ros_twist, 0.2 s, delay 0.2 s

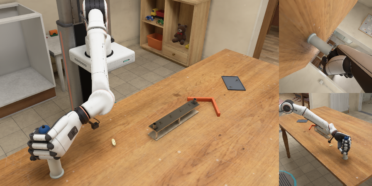R 553 -644 118, -64 -75 -17, 76 -61 -20, 0, tips 49 92 145, 29 59 90, 7 57 90, -14 51 85, -32 48 81. Base. Camera 1228 -779 717, -60 58 -55, 69 73 1

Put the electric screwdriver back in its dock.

twist: {linear: {x: -0.001, y: -0.003, z: -0.016}, angular: {x: 0.00, y: 0.00, z: 0.00}}
gripper: {position: 0.000}
thumb: {thumb_x: 0.000, thumb_y: 0.000, thumb_z: 0.000}
index: {index_x: 0.000, index_y: 0.000, index_z: 0.000}
middle: {middle_x: 0.000, middle_y: 0.000, middle_z: 0.000}
ring: {ring_x: 0.000, ring_y: 0.000, ring_z: 0.000}
little: {little_x: 0.000, little_y: 0.000, little_z: 0.000}
cmd_vel: {linear: {x: 0.000, y: 0.000}, angular: {z: 0.00}}
